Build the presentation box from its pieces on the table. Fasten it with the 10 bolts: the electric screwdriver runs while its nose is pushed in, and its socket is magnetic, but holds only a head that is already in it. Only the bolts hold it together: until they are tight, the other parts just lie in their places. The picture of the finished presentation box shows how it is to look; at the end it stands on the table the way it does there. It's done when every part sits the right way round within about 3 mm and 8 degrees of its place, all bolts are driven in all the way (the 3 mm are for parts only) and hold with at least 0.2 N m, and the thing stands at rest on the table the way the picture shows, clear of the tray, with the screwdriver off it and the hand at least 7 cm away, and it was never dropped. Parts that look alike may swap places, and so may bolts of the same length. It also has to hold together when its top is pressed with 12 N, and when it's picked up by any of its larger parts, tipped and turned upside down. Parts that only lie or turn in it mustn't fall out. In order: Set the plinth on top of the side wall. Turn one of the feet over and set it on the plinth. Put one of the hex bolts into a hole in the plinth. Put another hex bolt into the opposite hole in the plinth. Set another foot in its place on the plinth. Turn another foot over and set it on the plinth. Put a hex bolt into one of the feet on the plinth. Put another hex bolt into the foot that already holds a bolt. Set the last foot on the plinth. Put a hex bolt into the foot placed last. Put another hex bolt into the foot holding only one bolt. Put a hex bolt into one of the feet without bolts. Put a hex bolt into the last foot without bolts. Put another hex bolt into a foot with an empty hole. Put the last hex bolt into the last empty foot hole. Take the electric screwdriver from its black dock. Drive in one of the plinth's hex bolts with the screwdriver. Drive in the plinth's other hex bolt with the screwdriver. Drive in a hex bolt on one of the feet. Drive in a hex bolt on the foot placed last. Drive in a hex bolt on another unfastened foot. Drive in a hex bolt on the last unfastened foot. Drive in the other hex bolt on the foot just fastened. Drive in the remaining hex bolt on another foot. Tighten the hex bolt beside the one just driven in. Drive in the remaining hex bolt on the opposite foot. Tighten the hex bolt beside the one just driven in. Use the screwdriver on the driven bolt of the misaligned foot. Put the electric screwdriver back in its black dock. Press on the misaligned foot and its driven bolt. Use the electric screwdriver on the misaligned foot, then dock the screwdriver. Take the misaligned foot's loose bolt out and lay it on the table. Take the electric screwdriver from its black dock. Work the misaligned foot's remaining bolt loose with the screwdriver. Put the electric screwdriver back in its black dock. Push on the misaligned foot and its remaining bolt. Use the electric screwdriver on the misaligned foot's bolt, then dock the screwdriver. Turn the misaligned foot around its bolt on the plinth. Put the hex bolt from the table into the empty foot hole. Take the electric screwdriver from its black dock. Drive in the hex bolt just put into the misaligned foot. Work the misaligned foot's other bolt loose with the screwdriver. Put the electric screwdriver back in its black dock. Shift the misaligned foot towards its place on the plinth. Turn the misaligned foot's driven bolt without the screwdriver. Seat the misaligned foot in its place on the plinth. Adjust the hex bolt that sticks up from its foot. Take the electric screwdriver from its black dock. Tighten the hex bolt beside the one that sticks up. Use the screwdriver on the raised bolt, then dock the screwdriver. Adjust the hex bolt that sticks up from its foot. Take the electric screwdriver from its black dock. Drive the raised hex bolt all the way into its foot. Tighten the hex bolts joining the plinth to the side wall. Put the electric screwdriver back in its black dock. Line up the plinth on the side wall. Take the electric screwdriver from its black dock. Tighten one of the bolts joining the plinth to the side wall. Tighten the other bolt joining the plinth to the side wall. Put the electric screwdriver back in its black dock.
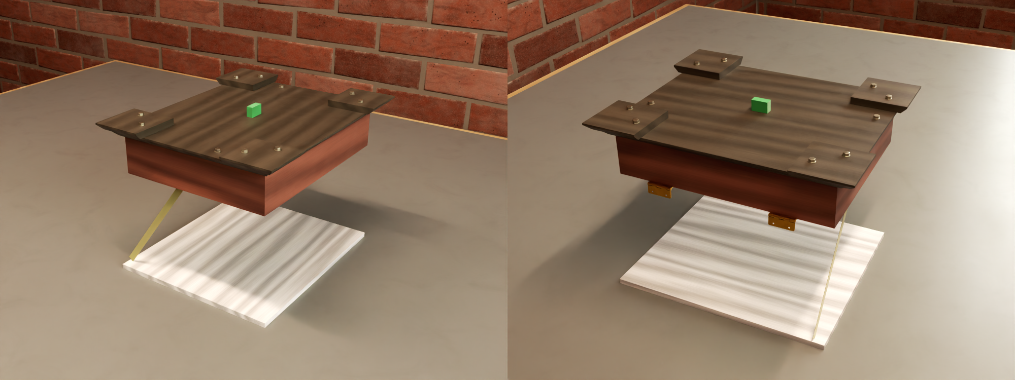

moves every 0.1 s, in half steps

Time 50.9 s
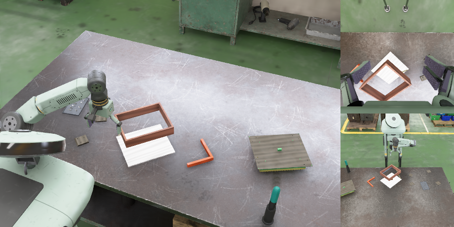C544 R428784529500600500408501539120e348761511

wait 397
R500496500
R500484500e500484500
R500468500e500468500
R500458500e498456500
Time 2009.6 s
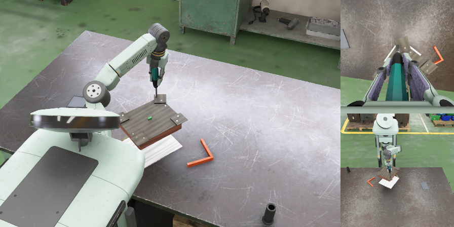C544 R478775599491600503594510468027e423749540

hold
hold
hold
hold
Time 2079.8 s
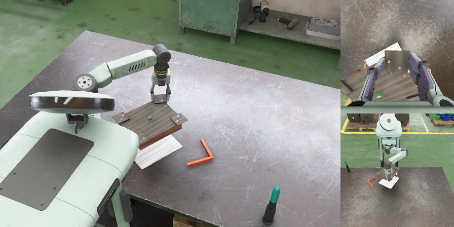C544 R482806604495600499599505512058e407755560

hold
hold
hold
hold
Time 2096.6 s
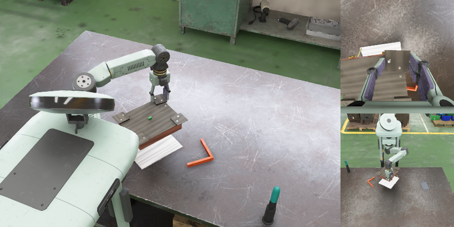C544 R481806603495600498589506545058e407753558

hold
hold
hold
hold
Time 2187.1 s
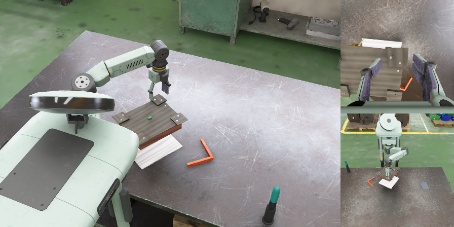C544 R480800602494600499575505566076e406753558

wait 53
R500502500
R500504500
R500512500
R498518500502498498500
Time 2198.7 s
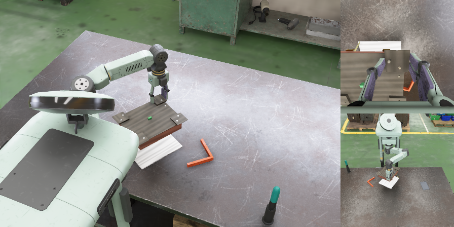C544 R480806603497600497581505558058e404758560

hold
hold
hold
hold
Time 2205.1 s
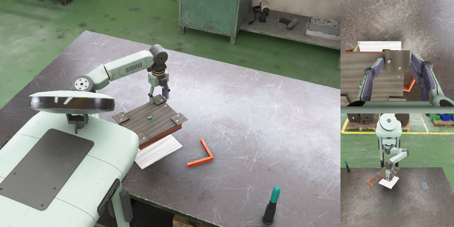C544 R480807603497600497581505558067e404758560

R500488500
R504476497
R509466490500502500500
R519464479500504500476
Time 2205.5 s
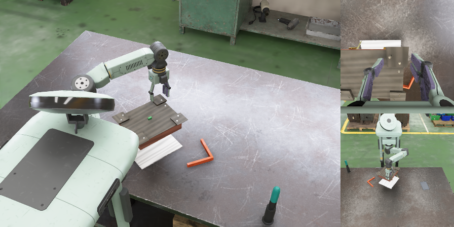C544 R481801601497600497582504557067e405756559

R532468462500508500500
R545478446500510500500
R559486431500514500500
R566494424500514500500
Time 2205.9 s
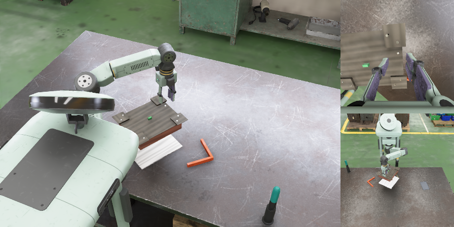C544 R491797589497600497586504550043e409752559

R570496423500516498500
R572496421500516498500e542496509
R571498419498516498500
R571498419498516498500
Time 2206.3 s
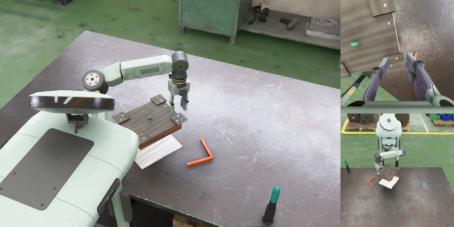C544 R506797573497600497591504541043e418750560

R571496419500516498500
R572496421500516498500e562496504
R571496419500516498500e571520512
R571498419500516498500
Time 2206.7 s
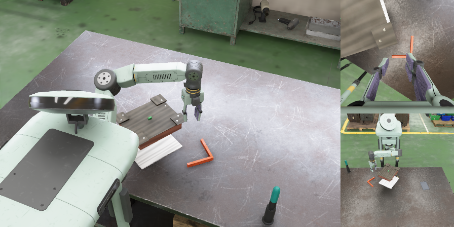C544 R520796556498600498595503530043e431750561

R571498419500516500500e577508501
R570496421500516500500
R572496421500516498500
R570498421500516498500
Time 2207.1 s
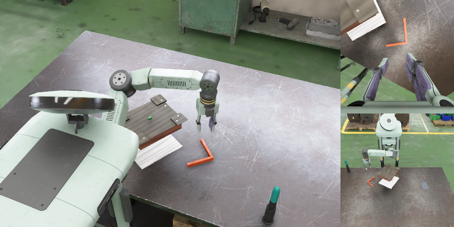C544 R533795541497600498598503520043e447750560

R571496419500516498500
R571496419500516498500
R570496421500516498500
R569498419500516498500
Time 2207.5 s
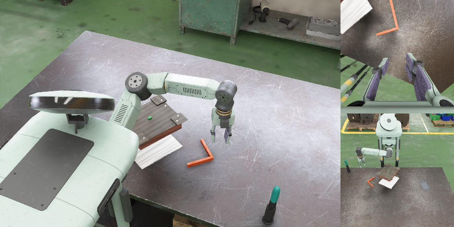C544 R549794523498600498600502507043e464749554

R567498419500516498500
R569496417500516498500e582506456
R571496419500516498500
R572498421502516498500
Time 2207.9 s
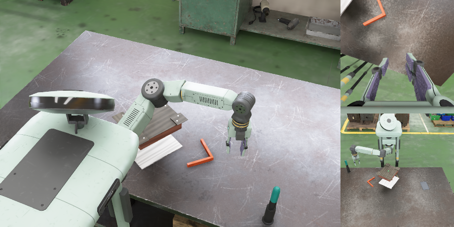C544 R563794506498600499600502496043e481750544

R570498421502516498500
R569498419500516498500
R569500419500516498500
R569502419499516496500
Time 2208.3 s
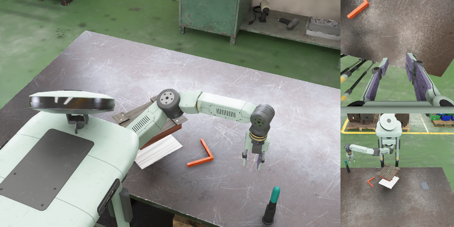C544 R577793489498600499599502484043e496751529

R570500421499516496500
R570500423502514498500
R568502425502514498500
R560504433502514498500
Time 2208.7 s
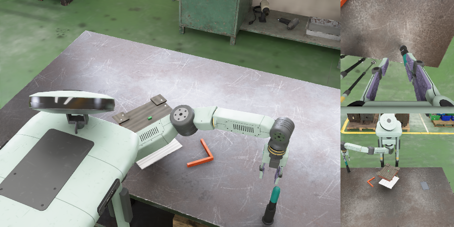C544 R591794473498600500597501474043e509754509

R546506449500510498500
R533506466500506498500
R517506483
R507506495502502498500
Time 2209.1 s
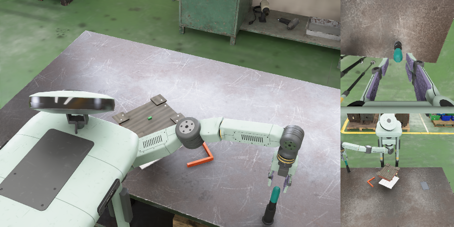C544 R596795466499600499595501470043e514757496

hold
hold
hold
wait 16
R502502500
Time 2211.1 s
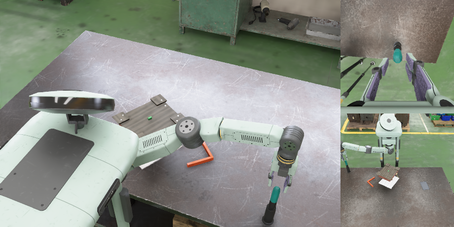C544 R597795466500600500595500470043e514757496

R502506498
R500514498
R500524498500498500500
R500538500
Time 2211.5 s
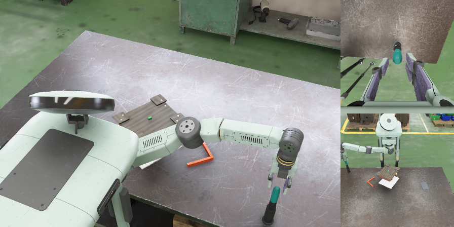C544 R597798466500600500595500470043e515758497

R500550500
R500556500
R500560500
R500562498
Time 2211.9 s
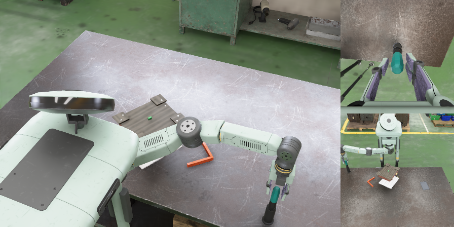C544 R597809466499600500596501470043e515762501

R500562498
R500552500
R500542500
R500528500
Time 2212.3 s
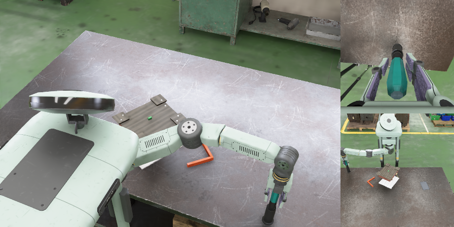C544 R597820466499600500595501470043e516767505

R500518500
R500510500
hold
hold
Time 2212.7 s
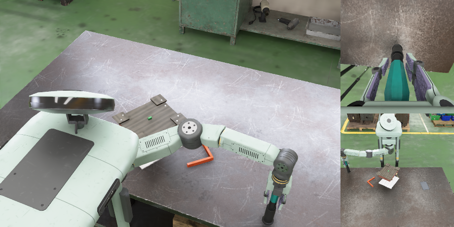C544 R597823466499600500596501470043e516768505

R500500500500500500460
R500500500500500500460
R500500500500500500460
R500500500500500500466
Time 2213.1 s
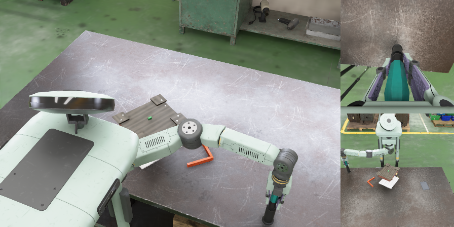C544 R597823466500600500596501470029e516768505

hold
hold
hold
hold
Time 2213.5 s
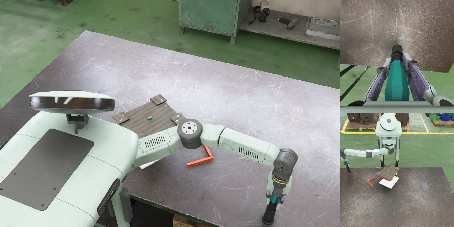C544 R597823466499600500596501470027e516768505

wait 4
R500496500
R500488500
R500472500
R500452498
R500438498
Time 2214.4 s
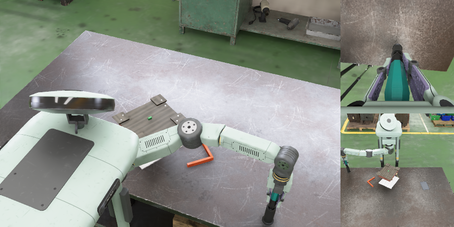C544 R597820466499600500596501470027e515766504

R500434500
R500432500
R500432500
R495436507500494500500
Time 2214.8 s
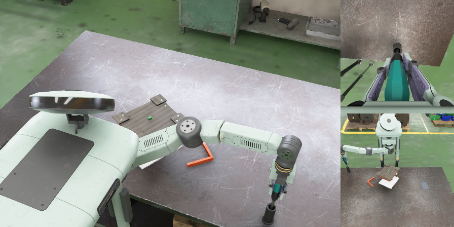C544 R597804466499600500596501470027e515761500

R483444519500482500500
R468456538500468500500
R451466559500456500500
R439476571500452500500
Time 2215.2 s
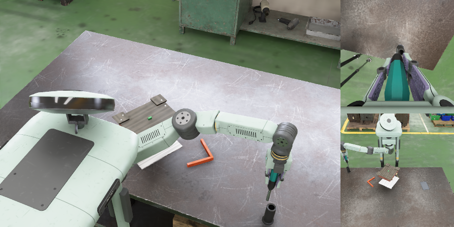C544 R591795473500600500600500490027e510754508

R433480581500456500500
R431482581498462502500
R431482583498468502500
R429482585498470502500
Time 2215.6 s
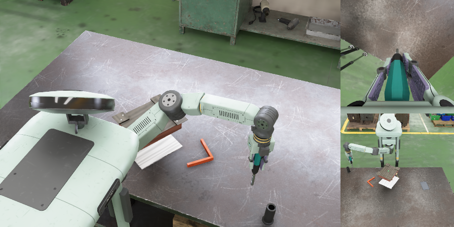C544 R577791490500600500598500518027e497749527

R431484585500472502500e432498575
R429484585500474502500e436512574
R429484585500476502500
R431484585498476502500
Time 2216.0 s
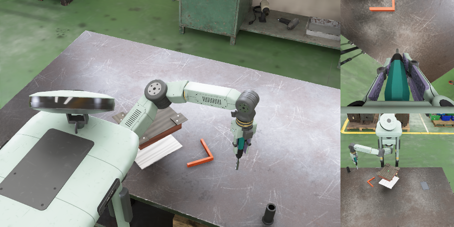C544 R563788507500600500593500536027e482748542

R431484583500476500500
R431486581500478500500
R431486583500478502500
R429484585498478502500e423500534
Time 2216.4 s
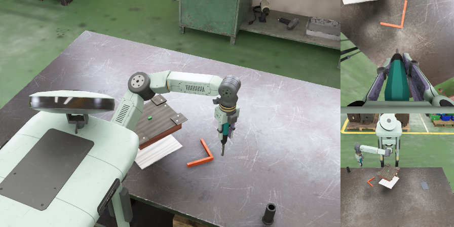C544 R549785524500600500586500551027e465746551

R428482587500478502500
R429480583500480500500
R431476581500478500500
R433472581500478502500
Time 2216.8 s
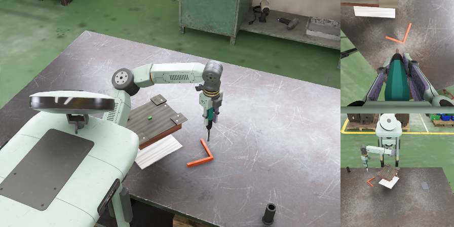C544 R536782539501600499578500562027e448746557

R434468578500478502500e439496509
R434466578500478502500
R436468576500478500500
R433470581500478500500
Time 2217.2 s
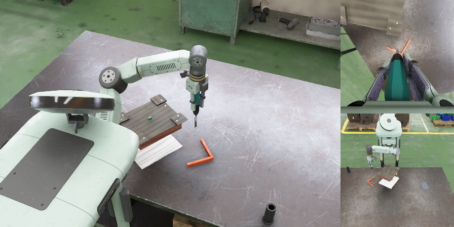C544 R521775558500600499566500575027e436745558

R431476581500476500500
R429484581500474502500
R431492581502472502500
R431496581502468502500e455508500
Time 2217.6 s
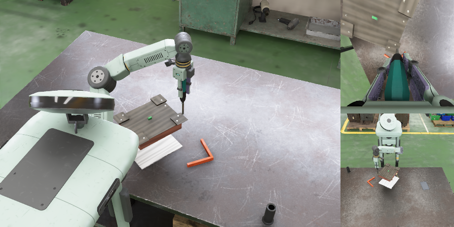C544 R507772575500600499551500586027e425744557

R427500586500464500500
R431500583500460500500
R434500578500454500500
R448496562502452500500
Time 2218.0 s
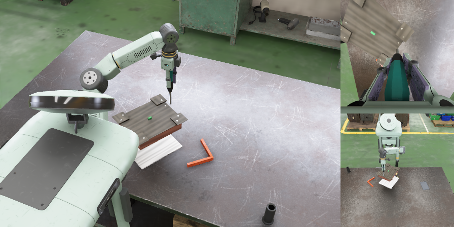C544 R493772592501600499525501597027e417745557

R458496550502450502500
R471494533500458502500
R483496521500470500500
R492496512502482500500
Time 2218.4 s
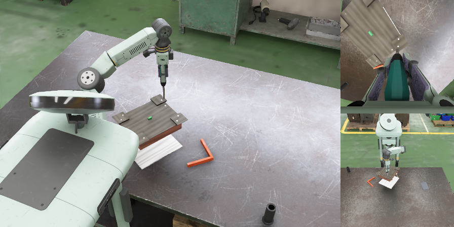C544 R486772600500600499496501600027e415744556

R496498503502492500500
hold
hold
R500498500
hold
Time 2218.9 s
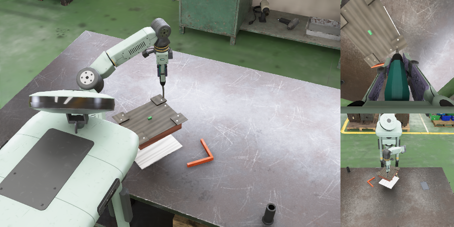C544 R486771600500600500492500600027e414744556

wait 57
R494498503
R489500504
R481500505
R477500506498500500500
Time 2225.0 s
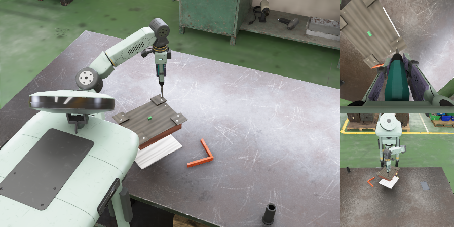C544 R484772601500600500492500600027e413744555

R477502508
R481506507
R489512504
R494514501
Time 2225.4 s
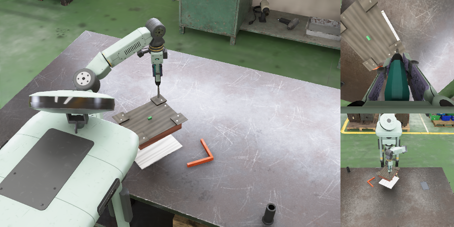C544 R480773602500600499492501600027e410745555

R498514500
R500512500
R502508500
R500504500
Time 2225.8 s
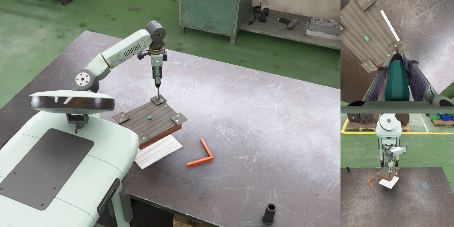C544 R480776603500600499492501600027e409746556

R500502500
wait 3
R500504500
hold
hold
R500502500
R500500500
hold
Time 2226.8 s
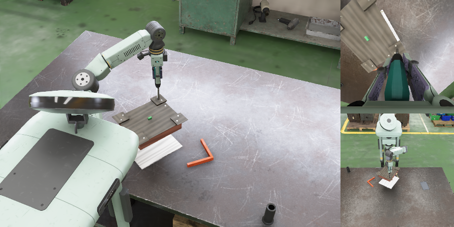C544 R480776602500600499492501600027e409746556

hold
R500500500
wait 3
R500496500
R500494500
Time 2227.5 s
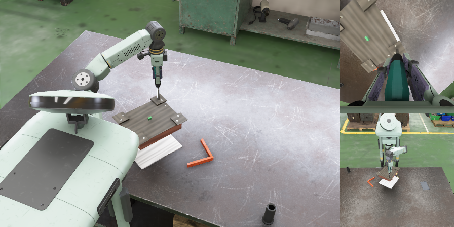C544 R480776602500600499492501600027e409746556

R500490500
R500486500
R502484500
R504488497
